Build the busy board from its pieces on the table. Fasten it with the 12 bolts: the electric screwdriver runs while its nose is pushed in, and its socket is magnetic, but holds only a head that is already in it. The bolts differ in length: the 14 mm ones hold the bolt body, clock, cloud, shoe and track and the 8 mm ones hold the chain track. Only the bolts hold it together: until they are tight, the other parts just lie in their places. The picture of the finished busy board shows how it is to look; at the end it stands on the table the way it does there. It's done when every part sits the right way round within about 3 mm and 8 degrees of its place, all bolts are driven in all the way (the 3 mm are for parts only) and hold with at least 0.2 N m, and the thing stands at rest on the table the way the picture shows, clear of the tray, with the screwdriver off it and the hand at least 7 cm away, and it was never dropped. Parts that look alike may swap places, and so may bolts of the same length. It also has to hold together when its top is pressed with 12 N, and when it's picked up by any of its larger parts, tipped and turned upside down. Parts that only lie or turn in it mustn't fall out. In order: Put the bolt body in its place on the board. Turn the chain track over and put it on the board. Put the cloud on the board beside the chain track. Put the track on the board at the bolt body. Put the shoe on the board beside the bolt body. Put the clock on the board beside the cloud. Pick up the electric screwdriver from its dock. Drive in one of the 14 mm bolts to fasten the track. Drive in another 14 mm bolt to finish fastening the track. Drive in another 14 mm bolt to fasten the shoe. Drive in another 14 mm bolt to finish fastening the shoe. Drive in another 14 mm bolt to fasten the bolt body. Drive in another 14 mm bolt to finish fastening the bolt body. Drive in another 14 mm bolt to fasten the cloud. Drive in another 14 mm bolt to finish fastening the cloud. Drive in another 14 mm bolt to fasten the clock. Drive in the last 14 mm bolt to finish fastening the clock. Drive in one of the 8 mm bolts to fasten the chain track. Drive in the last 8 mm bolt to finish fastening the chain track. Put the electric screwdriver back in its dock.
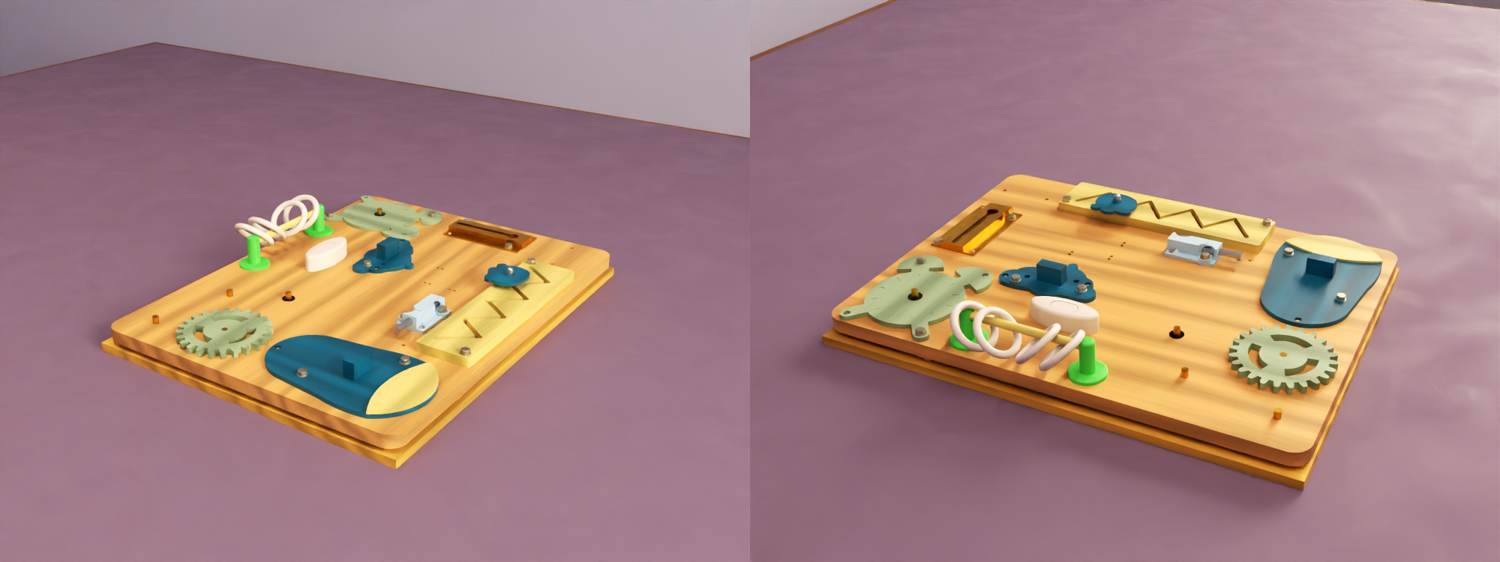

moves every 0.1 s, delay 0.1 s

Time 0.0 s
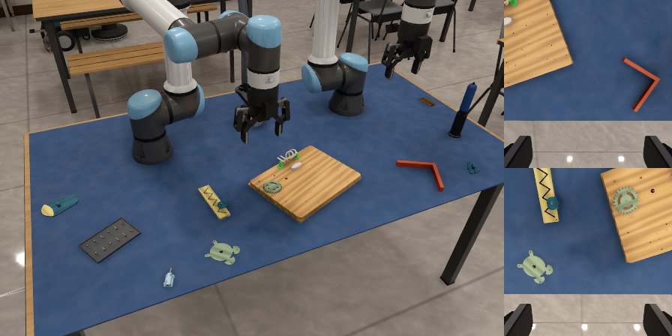C540 R505659471500600499592500539085 L606638520500600500592500539085

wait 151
R495504496
R489509491500501500460
R481515482500503500460
R474519475500504500460
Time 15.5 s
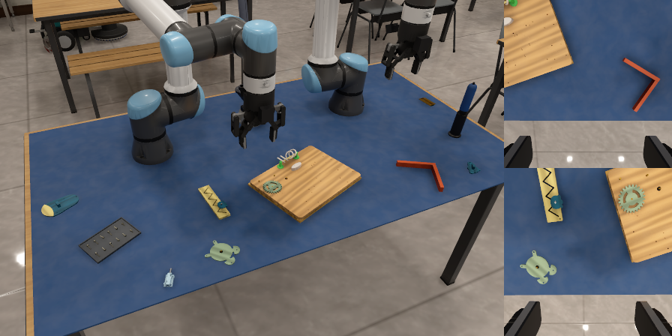C540 R502661468500600500592500538059 L606638520500600500592500539085

R469523471500505500474
R468524470500506500500
R467524468499507500500
R465524467499507500500
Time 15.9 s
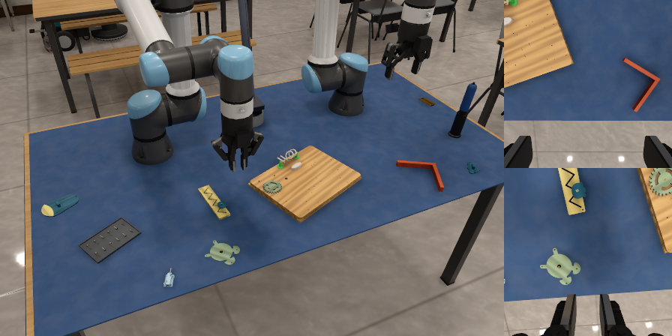C540 R486673454500600500596500529020 L606638521500600500592500539085

R465525466499507501500
R466527466500507501500
R467526466500507500500
R466525466499507500500
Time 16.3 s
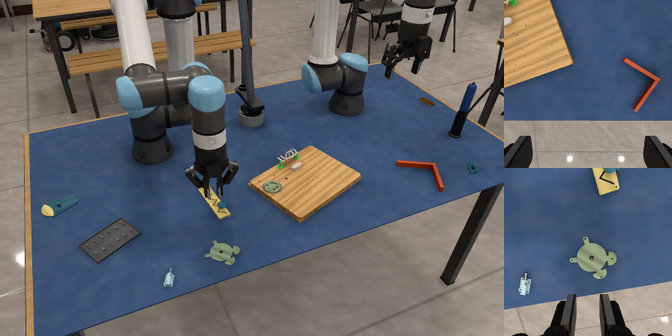C540 R473683442500600501598500520020 L606638520500600500592500539085

R466526468499506501500
R466528469499506501500
R467530470499507500500
R468531470499507500500
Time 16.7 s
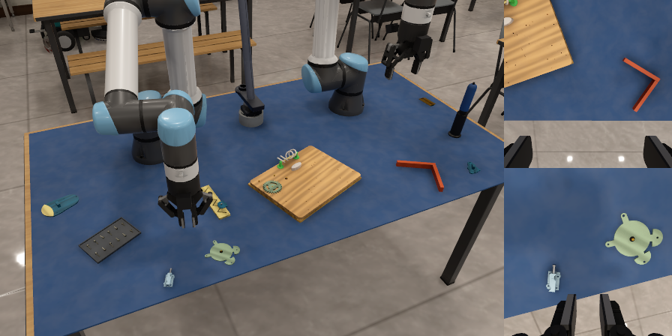C540 R457695428500600500599500510020 L606638520500600500592500539085

R471531472499506501500
R475529475499505501500
R482523483499504500500
R491516491
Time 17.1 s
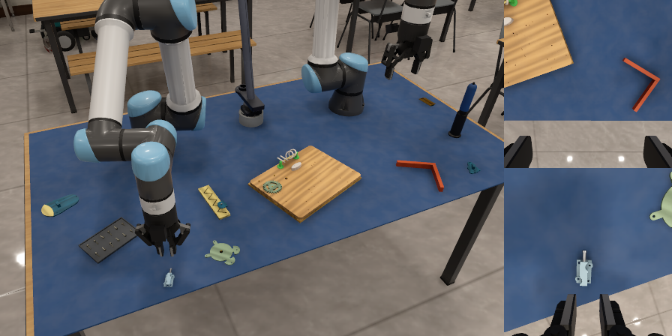C540 R445708417500600500600500501020 L606638520500600500592500539085

R497508496
R500504499
R501500500
hold
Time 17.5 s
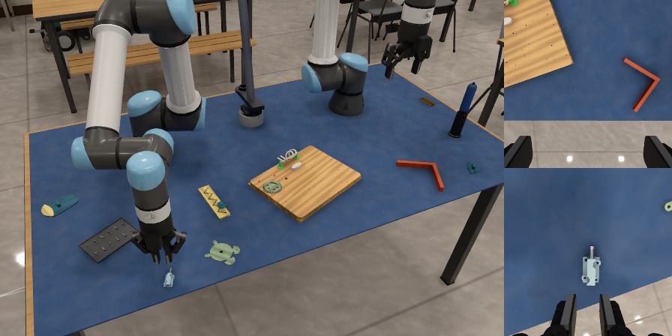C540 R443711415500600500600500501020 L606638520500600500592500539085

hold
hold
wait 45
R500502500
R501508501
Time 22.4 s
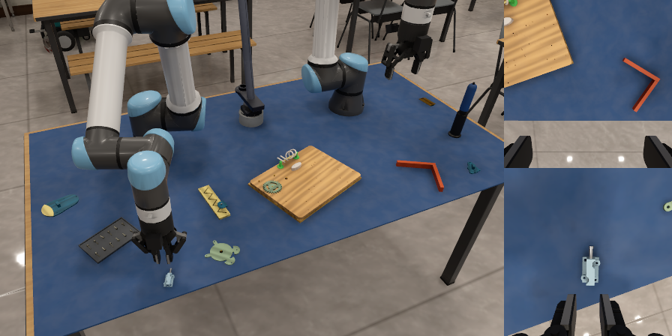C540 R444711415500600499600500501020 L606638520500600500592500539085

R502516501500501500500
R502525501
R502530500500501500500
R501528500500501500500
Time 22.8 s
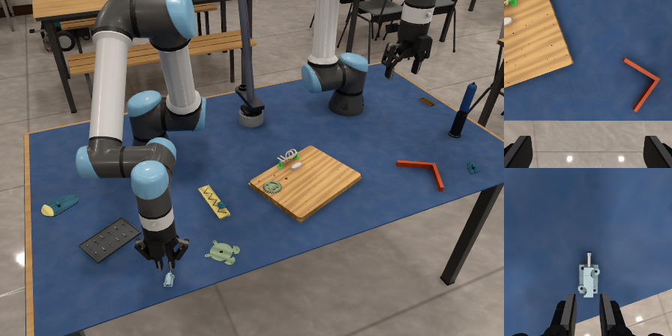C540 R444719415500600500600500500020 L606638520500600500592500539085

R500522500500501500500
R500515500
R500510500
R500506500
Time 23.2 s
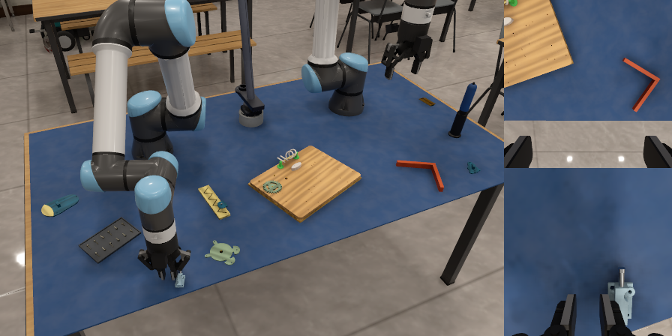C540 R444728415500600500600500498020 L606638520500600500592500539085

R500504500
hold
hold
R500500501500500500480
